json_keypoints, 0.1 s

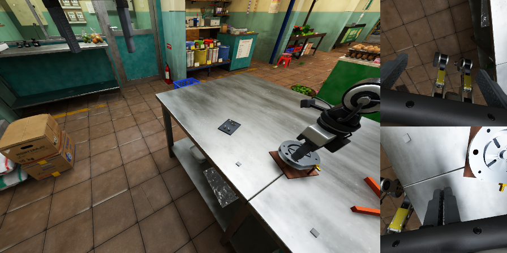R 388 -328 150, 7 12 -99, 42 -90 -8, 5. L 459 188 429, 0 0 -100, -1 -100 0, 110. Base. Head 0 40. Camera 125 0 485, 77 0 -64, 0 -100 0
{"right": {"points": [380.0, -342.6, 269.2, 383.3, -317.3, 151.3, 393.6, -339.6, 149.4]}, "left": {"points": [459.3, 188.3, 549.2, 458.6, 123.0, 429.4, 459.3, 253.0, 429.0]}, "base": [0.0, 0.0, 0.000], "head": [0.002, 0.699]}

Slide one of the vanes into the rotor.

{"right": {"points": [395.3, -356.4, 269.2, 404.5, -330.4, 152.0, 406.2, -350.2, 149.5]}, "left": {"points": [459.6, 188.3, 549.1, 458.8, 123.0, 429.3, 459.7, 253.0, 429.0]}, "base": [0.0, 0.1, 0.001]}
